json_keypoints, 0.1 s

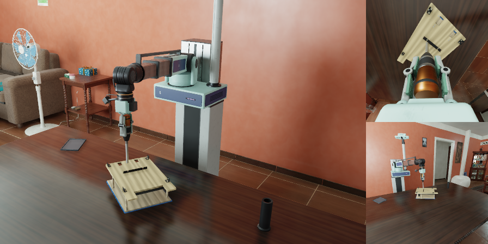R 765 219 266, 4 4 -100, -98 -18 -5, 34. Base. Camera 1729 1131 792, -78 -52 -35, -56 83 3
{"arm": {"points": [760.4, 213.8, 385.4, 792.1, 223.6, 266.9, 738.9, 213.8, 264.2]}, "base": [0.0, 0.0, 0.000]}

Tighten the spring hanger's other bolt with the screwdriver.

{"arm": {"points": [751.0, 200.1, 370.8, 769.7, 211.9, 252.5, 750.1, 208.4, 250.7]}}
